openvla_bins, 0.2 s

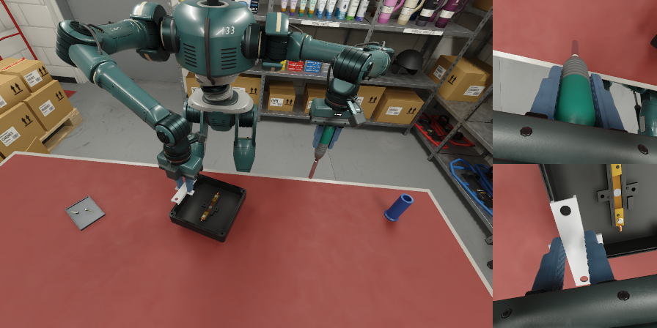R -184 66 676, -6 70 71, 93 29 -21, 22. L 210 -58 617, -5 70 71, -100 -8 2, 30. Base. Camera 677, 5 -70 -71

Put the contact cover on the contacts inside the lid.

144 131 142 128 130 129 0 128 128 128 128 128 128 1 128 128 128
